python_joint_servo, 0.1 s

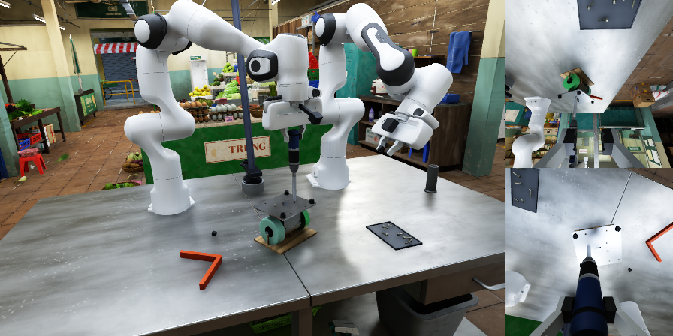R joints 6 -3 40 122 2 60 26, 429 27 331, 0 1 -100, 31 -95 -1, 31. L joints 7 -12 -12 144 42 60 60, 490 302 275, 0 -62 -79, 100 0 -1, 27. Camera 1300 -319 541, -92 23 -31, 25 97 -5
right.servo_j([0.104, -0.054, 0.694, 2.123, 0.043, 1.053, 0.462])
right.gripper.move(0.031)
left.servo_j([0.130, -0.213, -0.214, 2.507, 0.739, 1.051, 1.048])
left.gripper.move(0.027)

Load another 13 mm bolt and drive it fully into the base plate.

right.servo_j([0.105, -0.052, 0.695, 2.126, 0.040, 1.047, 0.465])
right.gripper.move(0.000)
